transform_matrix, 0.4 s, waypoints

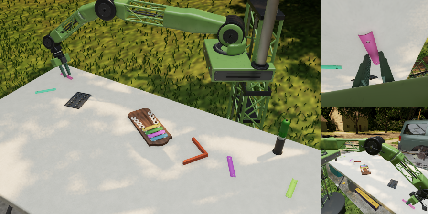R 1029 -194 14, -32 27 -91, -64 -76 0, 22. Base. Camera 483 1664 1123, -2 -81 -59, -100 2 1
matrix: 0.693 -0.645 -0.323 1.029 -0.584 -0.764 0.273 -0.194 -0.423 -0.001 -0.906 0.014; gripper: 0.022
base: 0.000 0.000 0.000

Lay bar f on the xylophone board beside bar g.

matrix: 0.765 -0.539 -0.353 0.999 -0.476 -0.842 0.254 -0.168 -0.434 -0.026 -0.901 0.071; gripper: 0.016
